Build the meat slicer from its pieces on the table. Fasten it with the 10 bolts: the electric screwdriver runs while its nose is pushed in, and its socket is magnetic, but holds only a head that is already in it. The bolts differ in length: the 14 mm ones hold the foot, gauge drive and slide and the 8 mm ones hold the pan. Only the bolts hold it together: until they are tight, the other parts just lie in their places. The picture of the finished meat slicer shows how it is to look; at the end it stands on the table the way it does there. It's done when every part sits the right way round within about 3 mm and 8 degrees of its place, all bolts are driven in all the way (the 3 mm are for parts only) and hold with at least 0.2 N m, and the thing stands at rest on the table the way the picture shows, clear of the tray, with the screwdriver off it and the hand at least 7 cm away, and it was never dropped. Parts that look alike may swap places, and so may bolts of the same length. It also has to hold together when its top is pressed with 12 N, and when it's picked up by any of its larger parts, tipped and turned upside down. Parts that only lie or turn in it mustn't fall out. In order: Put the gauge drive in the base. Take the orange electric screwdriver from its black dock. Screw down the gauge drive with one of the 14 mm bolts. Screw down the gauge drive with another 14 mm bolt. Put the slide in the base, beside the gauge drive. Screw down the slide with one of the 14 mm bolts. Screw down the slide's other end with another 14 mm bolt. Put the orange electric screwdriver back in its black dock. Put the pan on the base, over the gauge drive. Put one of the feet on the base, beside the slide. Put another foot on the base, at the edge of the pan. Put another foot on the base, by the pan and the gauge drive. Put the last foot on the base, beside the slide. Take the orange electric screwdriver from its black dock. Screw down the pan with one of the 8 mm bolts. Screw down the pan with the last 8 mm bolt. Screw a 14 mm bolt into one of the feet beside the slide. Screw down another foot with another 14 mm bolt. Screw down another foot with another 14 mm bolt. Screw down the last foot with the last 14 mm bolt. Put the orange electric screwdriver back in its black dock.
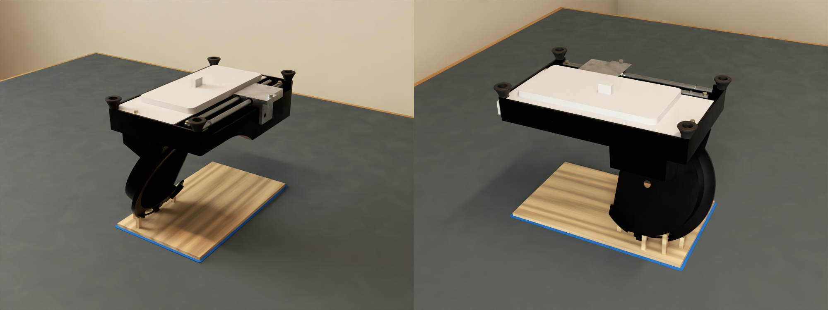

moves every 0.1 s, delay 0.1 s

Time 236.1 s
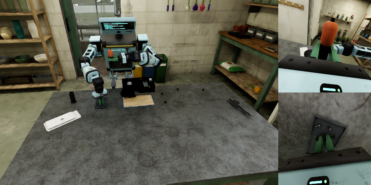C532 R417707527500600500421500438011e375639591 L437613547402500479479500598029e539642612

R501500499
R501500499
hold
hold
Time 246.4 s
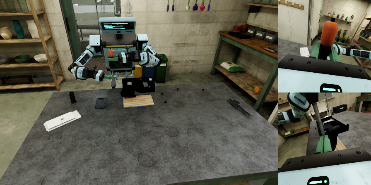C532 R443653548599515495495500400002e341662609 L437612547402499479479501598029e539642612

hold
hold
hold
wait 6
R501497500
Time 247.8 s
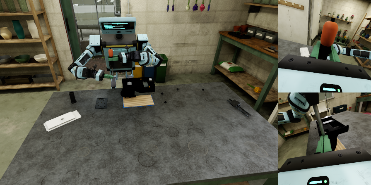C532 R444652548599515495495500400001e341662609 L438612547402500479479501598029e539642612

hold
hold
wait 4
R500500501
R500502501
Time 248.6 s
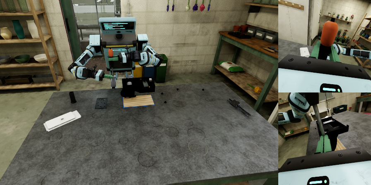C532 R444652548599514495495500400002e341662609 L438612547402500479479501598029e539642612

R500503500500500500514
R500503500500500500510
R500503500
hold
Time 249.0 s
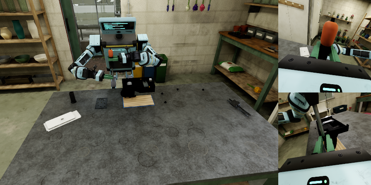C532 R444653548599514495495500400012e342663609 L437613547402500479479500598029e539642612

R498503500
R496505501
R493506501
R491506501
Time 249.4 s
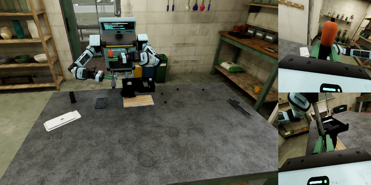C532 R443655548599514495495500400012e341663610 L437613547402500479479500598029e539642612

R490505500e493499504
R490504500
R493502500
hold
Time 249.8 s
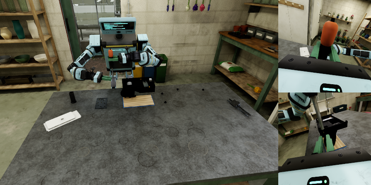C532 R439657549599514495495500400012e338663612 L437613547402500479479500598029e539642612

hold
R500500500
hold
hold
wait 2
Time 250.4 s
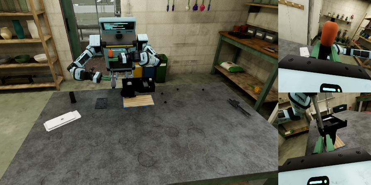C532 R438657549599514495495500400012e338664612 L437613547402500479479500598029e539642612

hold
hold
hold
hold
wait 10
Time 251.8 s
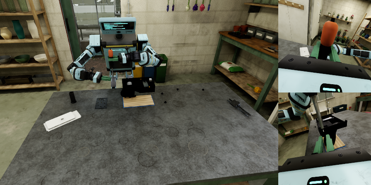C532 R438657549599514495495500400012e338664612 L437613547402500479479500598029e539642612

hold
hold
hold
hold
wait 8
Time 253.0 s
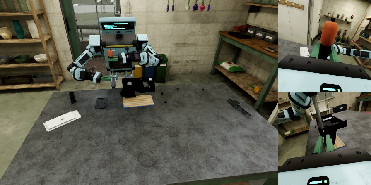C532 R438657549599514495495500400012e338664612 L437613547402500479479500598029e539642612

hold
hold
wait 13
R500501500 L502499500
R499504499503500503500 L507499501500499500500
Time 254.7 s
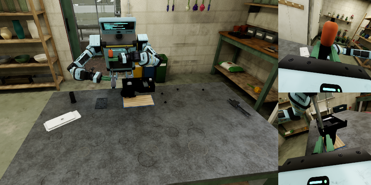C532 R438657549599514495495500400012e338664612 L437613547402500479479500598029e539642612

R497508498506501507497 L514500501
R495514496509503512506 L524499501500498500500
R492520494513505517500 L534498501500496500500
R489525492516506522500 L541497502500495500500
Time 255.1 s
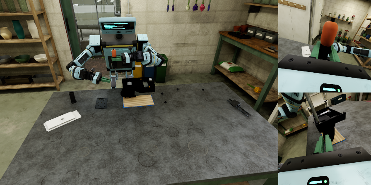C532 R436662547596528494491510401008e337660611 L445612548403500476476500597029e543643614

R486529492518508525500 L546497502500495500500
R484529492518510526500 L547497502500495500500
R483529492517512526500 L548497502500495500500
R484527492516514527500 L548498503500495500500e527499522
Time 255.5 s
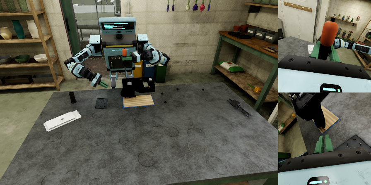C532 R429676543575566495467531411008e338646605 L469612548405500467467500595029e559644625

R485526492514515527500 L547498502500495500500
R484526492512516526500 L547498502500495500500
R483526492511517526500 L546498503500495500500
R482526491509519527500 L546499502500495500500
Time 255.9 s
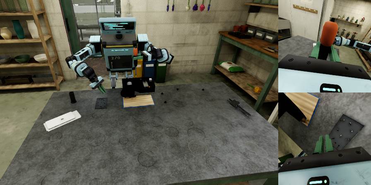C532 R422687540547588496438530427008e344640600 L487611549408500461461500592029e567644632

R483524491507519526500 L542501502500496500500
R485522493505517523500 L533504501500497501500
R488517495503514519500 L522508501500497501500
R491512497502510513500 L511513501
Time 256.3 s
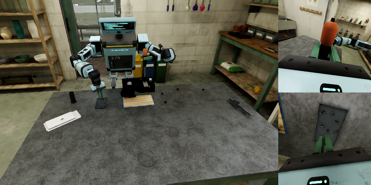C532 R415697537511599498414509449008e356636594 L504612550410500456456499590029e574645640

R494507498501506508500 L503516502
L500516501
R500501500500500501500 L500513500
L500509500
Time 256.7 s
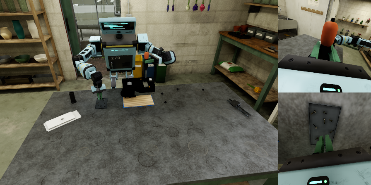C532 R413700536501600499410500457008e361636593 L506619550411500455455500589029e575648643

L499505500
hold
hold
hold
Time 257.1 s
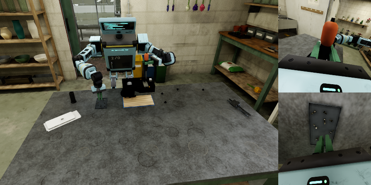C532 R413700536500600499410500456008e361636593 L506621550411500455455500589029e575650644

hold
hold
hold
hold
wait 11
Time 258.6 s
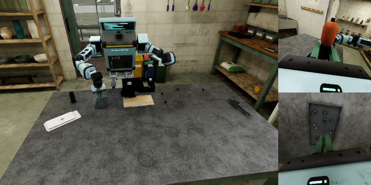C532 R413700536501600499410500456008e361636593 L506621550411500455455500589029e575650644

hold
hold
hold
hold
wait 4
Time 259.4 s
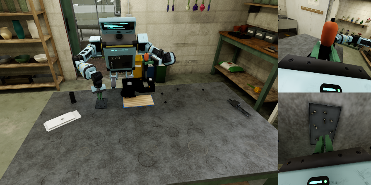C532 R413700536501600499410500456008e361636593 L506621550411500455455500589029e575650644

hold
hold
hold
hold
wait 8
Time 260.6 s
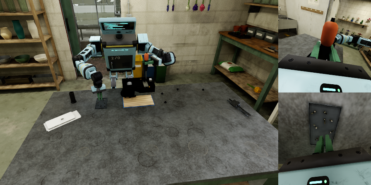C532 R413700536501600499410500456008e361636593 L506621550411500455455500589029e575650644

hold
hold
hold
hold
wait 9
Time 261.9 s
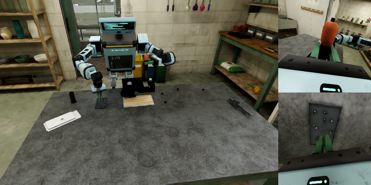C532 R413700536501600499410500456008e361636593 L506621550411500455455500589029e575650644

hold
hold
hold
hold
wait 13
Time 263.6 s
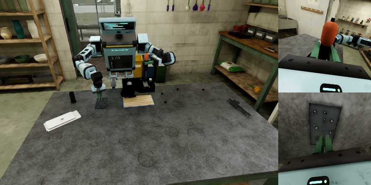C532 R413700536501600499410500456008e361636593 L506621550411500455455500589029e575650644

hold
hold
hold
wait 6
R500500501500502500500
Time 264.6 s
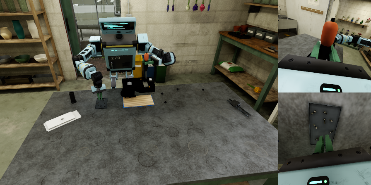C532 R413700536501600499410500456008e361636593 L506621550411500455455500589029e575650644

R501500502500506500500
R503500504500513500500
R505500506500521500500e501497500
R507500508500527500500
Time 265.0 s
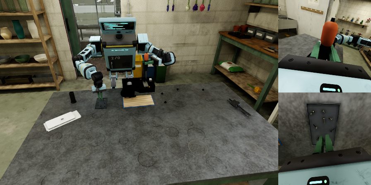C532 R414700537500600499405500470008e361636593 L506621550411500455455500589029e575650644

R509500509500532500500
R509501510501534500500
R509499509501534500500
R508500509500533500500 L500499501
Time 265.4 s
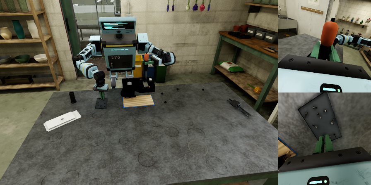C532 R418700541500600500402500518008e361636593 L506621550411500455455500589029e575649644

R508500508500530500500
R505500506500524500500
R504499504500516500500
R502499502500509500500
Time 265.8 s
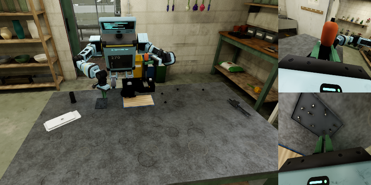C532 R421700544500600499417500556008e362636593 L506621550411500455455500589029e575649644

hold
hold
hold
hold
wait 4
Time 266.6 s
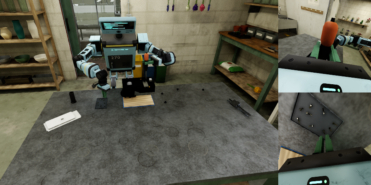C532 R421700544500600499420500560008e362636593 L506621550411500455455500589029e575649644

hold
hold
hold
hold
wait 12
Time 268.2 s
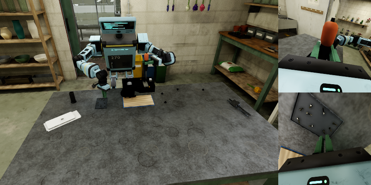C532 R421700544500600499420500560008e362636593 L506621550411500455455500589029e575649644

hold
hold
hold
hold
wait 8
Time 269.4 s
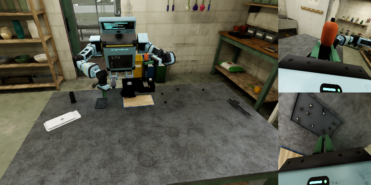C532 R421700544500600499420500560008e362636593 L506621550411500455455500589029e575649644

hold
hold
R500503500
R500509499
R500513499
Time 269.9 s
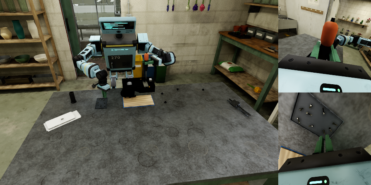C532 R421700544500600499420500560008e362636593 L506621550411500455455500589029e575649644

R500513499
R500510499
R500508500
R500506500
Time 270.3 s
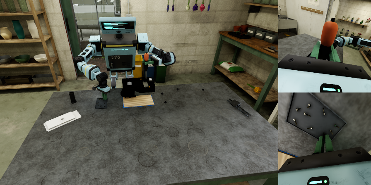C532 R421706544500600499420500560008e363639593 L506621550411500455455500589029e575649644

hold
hold
R500501500500500500503
R500501500500500500503
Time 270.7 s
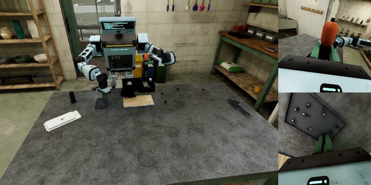C532 R421707544500600499420500560008e363640593 L506621550411500455455500589029e575649644

R500501500500500500503
R499501500500500500496
R498501499
R498501498
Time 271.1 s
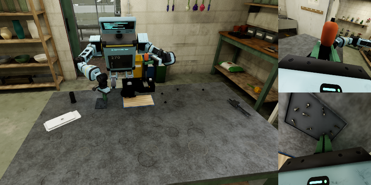C532 R421707544500600500420500560004e363640593 L506621550411500455455500589029e575649644

hold
R498501498
hold
hold
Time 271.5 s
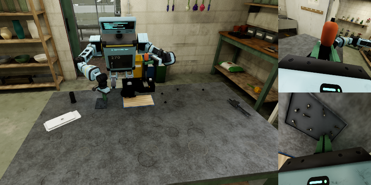C532 R421707543500600500420500560004e363640593 L506621550411500455455500589029e575649644

hold
hold
R499501500500500500495
hold
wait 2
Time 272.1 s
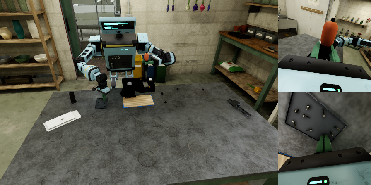C532 R420707543500600500420500560002e363640593 L506621550411500455455500589029e575649644

hold
hold
hold
hold
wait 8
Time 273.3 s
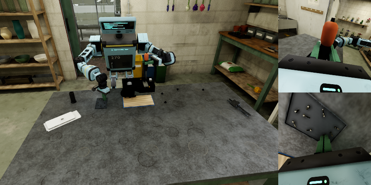C532 R420707543500600500420500560002e363640593 L506621550411500455455500589029e575649644

hold
hold
hold
hold
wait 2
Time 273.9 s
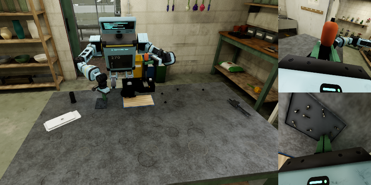C532 R420707543500600500420500560002e363640593 L506621550411500455455500589029e575649644

hold
hold
hold
hold
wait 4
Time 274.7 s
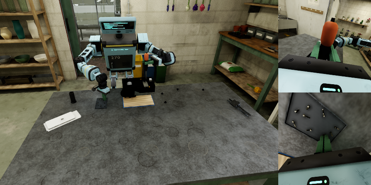C532 R420707543500600500420500560002e363640593 L506621550411500455455500589029e575649644

hold
hold
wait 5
L500500499
L500501499
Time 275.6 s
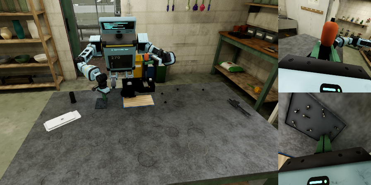C532 R420707543500600500420500560002e363640593 L506622550411500455455500589029e575649644

L500502499
L500503500
L500503500
L500503500
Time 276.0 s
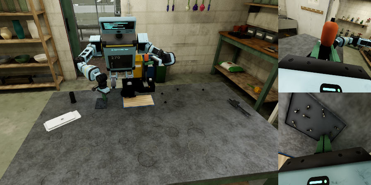C532 R420707543500600500420500560002e363640593 L506623550411500455455500589029e575650644

L500504500
L500504500
L500503500
L500502499
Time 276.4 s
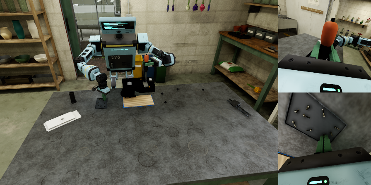C532 R420707543500600500420500560002e363640593 L506624550411499455455500589029e574651645

hold
R500500500 L500500500
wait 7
L500501500
L500503500
L500504500
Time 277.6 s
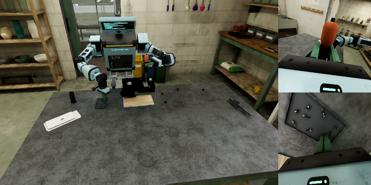C532 R420707543500600500420500560002e363640593 L506625550411499455455500589029e574651645

hold
L500504499
L500505499
hold
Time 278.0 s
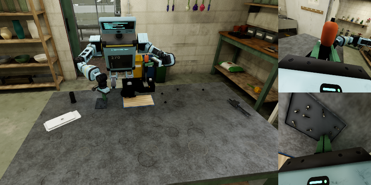C532 R420707543500600500420500560002e363640593 L506625550411499455455500589029e574651645

hold
L500505500
hold
L500505499
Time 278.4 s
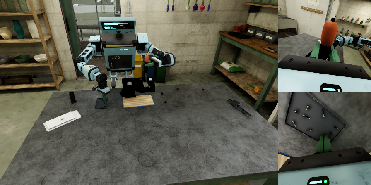C532 R420707543500600500420500560002e363640593 L506625550411499455455500589029e574652645

hold
L499505499
hold
L500505499
